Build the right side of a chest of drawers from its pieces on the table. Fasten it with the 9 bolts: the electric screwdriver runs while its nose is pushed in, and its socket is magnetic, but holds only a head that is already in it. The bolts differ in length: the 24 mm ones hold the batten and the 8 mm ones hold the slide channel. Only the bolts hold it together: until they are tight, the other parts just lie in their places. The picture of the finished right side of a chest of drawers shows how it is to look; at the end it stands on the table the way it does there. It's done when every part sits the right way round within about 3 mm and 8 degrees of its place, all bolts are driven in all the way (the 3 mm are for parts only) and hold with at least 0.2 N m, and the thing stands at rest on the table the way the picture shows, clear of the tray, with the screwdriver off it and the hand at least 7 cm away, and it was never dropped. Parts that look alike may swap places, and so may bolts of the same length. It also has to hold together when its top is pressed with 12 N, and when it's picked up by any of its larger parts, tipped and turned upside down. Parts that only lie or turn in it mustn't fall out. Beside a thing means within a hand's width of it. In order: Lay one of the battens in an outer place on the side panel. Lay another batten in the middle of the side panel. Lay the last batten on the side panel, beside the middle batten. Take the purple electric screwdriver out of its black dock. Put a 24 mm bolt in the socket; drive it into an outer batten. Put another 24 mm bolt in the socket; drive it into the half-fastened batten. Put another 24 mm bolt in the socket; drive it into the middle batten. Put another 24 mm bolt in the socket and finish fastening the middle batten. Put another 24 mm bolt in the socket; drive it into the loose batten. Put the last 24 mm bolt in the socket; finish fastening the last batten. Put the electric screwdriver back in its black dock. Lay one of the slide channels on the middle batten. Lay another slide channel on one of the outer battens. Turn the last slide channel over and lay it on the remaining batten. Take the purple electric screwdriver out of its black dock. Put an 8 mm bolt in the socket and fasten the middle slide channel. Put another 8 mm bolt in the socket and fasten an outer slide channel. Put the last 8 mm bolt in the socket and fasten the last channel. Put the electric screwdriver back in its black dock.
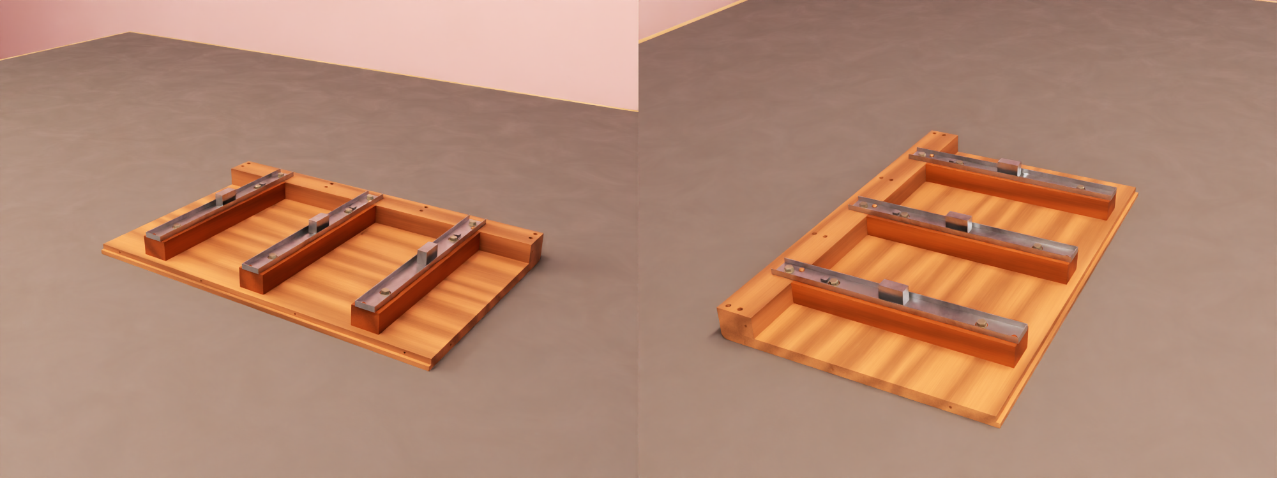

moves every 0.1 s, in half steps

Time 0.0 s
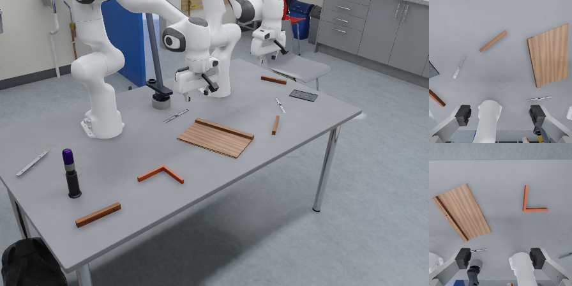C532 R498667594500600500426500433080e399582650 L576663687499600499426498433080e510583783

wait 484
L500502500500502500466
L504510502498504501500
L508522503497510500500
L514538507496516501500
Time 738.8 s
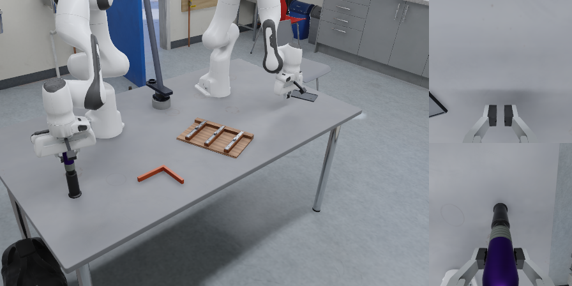C532 R387706538499600501413499451035e390585630 L618732737499600498429498430010e554589758

L566502588502470499500
L565502587500470500500
L565502587500470500500
L563504588500470500500
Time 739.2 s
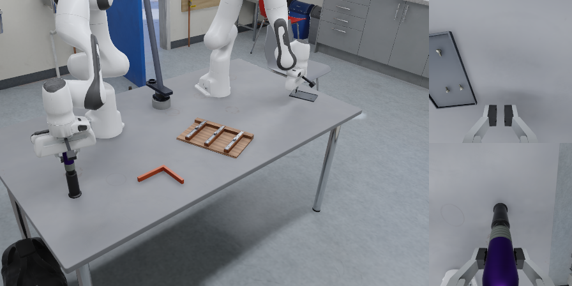C532 R387706538499600501413499451035e390585630 L630732753499600498444497417010e561592761

L563506585502470499500
L555512576502472499500
L545518561502478499500
L532520546500484500500
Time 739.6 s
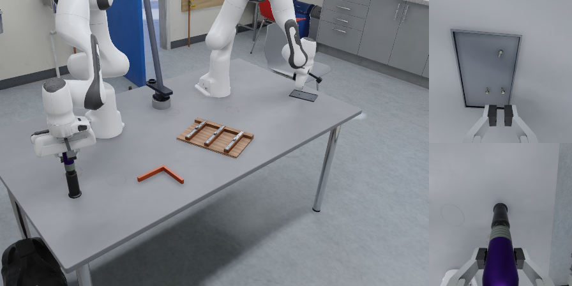C532 R387706538499600501413500451035e390585630 L643735772499600498464498407010e569597763

L519518528500490500500
L510514515
L505510503500498497500
hold
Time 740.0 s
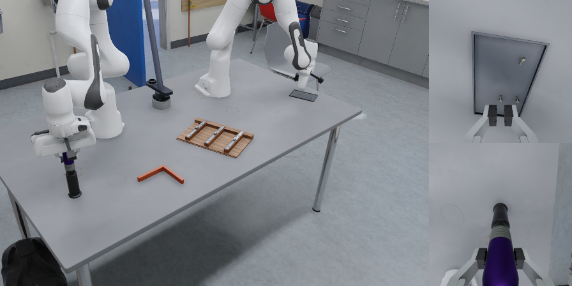C532 R387706538499600501413499451035e390585630 L646738776500600497468497405010e573599764

L499502498
L500500500
hold
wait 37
L500504500501500502500
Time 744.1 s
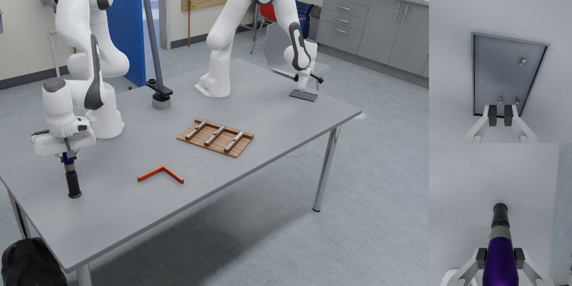C532 R387706538499600501413499451035e390585630 L646738776500600497468498405010e573599764

L500510500
L499518498
L498520501
L500520500
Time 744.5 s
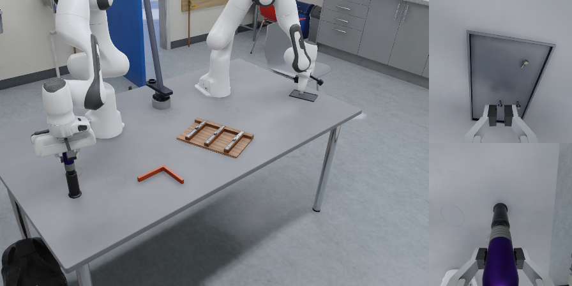C532 R387706538499600501413499451035e390585630 L645741776499600498468498405010e576601763

L501518502500498500500
L500516500
L498514501
L500510500
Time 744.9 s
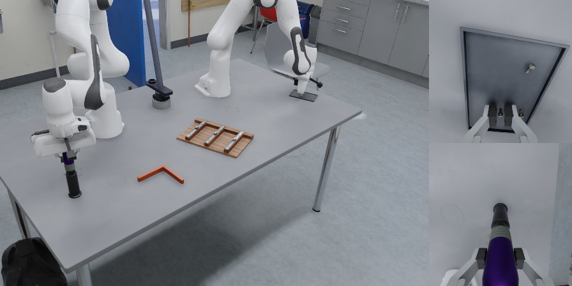C532 R387706538499600501413499451035e390585630 L645744776499600498469498405010e578604763

L502506499500500500497
hold
hold
L498502501500500500497
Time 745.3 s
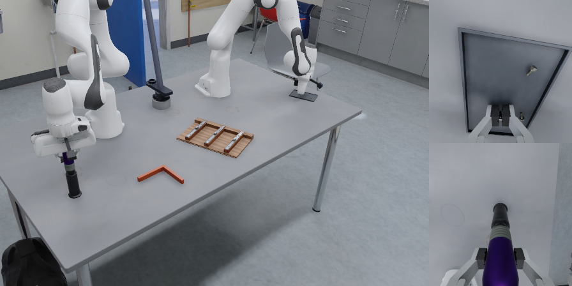C532 R387706538499600501413499451035e390585630 L646745776499600498469498405004e579604763

hold
hold
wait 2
L500502500500500500504
Le501500510
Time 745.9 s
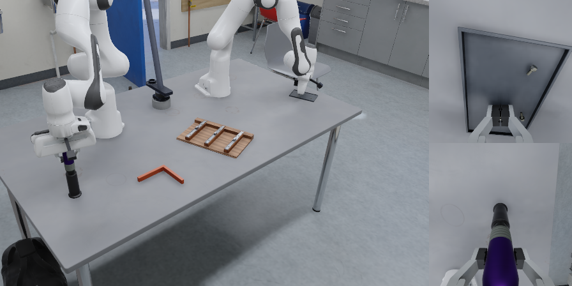C532 R387706538499600501413499451035e390585630 L646745776499600498469498405002e579604763

hold
hold
hold
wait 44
R500498500 L500498500500500500490
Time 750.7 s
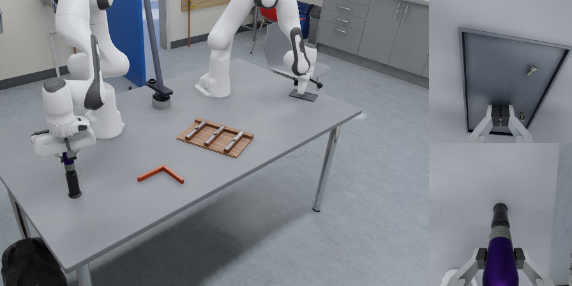C532 R387706538499600501413499451035e390585630 L646745776499600498469498405002e579604764

R500494500 L500492500
R500484500 L499482498
R500472500 L493472492498498501500
R500458500 L487462482496494501500
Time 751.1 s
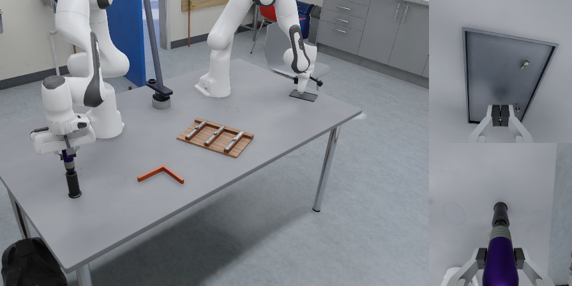C532 R387703538499600501413500451035e389584632 L645742775499600498470497405002e576602765

R499448498 L477452470491488502500
R499440498 L466448455487484506500
R499436498 L456450443482480507500
R499430498 L448452434479476510500
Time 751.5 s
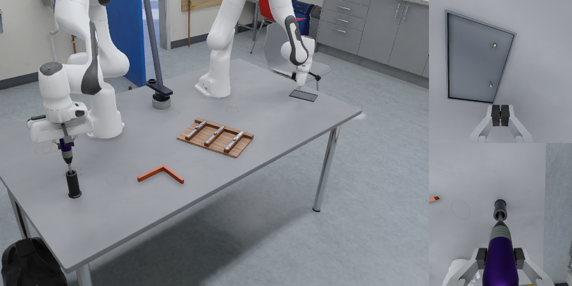C532 R387692538499600501413500451035e388582640 L638732767497599489481488403002e566594766

R500422497 L442450426478474511500
R506418500 L439450420476476512500
R515420508500496500500 L438456419478478514500
R528432518500494500500 L438464419479482515500
